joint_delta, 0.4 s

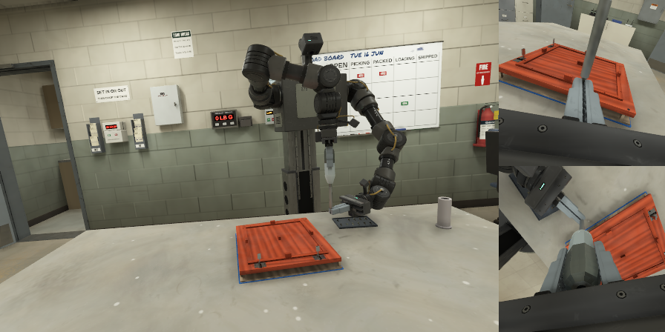R joints 103 20 -113 105 -69 7 110, 506 -154 278, 0 0 -100, 89 -46 0, 34. L joints 45 4 -104 49 20 36 -122, 504 -145 95, 11 -99 -7, -99 -11 0, 2. Torso joints 845. Base. Camera 1255 -586 428, -97 18 -16, 20 98 -9

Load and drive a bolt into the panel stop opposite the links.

R499495486501513492505490 L502501500503500498501501 T499 B500500500
